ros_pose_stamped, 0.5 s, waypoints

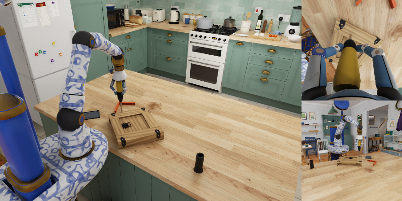R 525 144 221, -1 -2 -100, 76 -65 1, 29, tips 0 -30 146, 17 8 145, -18 7 145. Base. Camera -387 -743 868, 71 51 -49, 58 -81 0
pose: {position: {x: 0.5250, y: 0.1443, z: 0.2213}, orientation: {x: 0.908, y: 0.419, z: -0.010, w: 0.009}}
gripper: {position: 0.0295}
thumb: {thumb_x: 0.0000, thumb_y: -0.0304, thumb_z: 0.1462}
index: {index_x: 0.0171, index_y: 0.0084, index_z: 0.1452}
middle: {middle_x: -0.0175, middle_y: 0.0068, middle_z: 0.1455}
base: {forward: 0.0000, left: 0.0000, turn_left: 0.000}

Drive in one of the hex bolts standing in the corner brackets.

pose: {position: {x: 0.4750, y: 0.1731, z: 0.2212}, orientation: {x: 0.888, y: 0.459, z: -0.013, w: 0.007}}
gripper: {position: 0.0143}
thumb: {thumb_x: 0.0000, thumb_y: 0.0047, thumb_z: 0.1272}
index: {index_x: -0.0086, index_y: -0.0131, index_z: 0.1239}
middle: {middle_x: 0.0080, middle_y: -0.0183, middle_z: 0.1222}
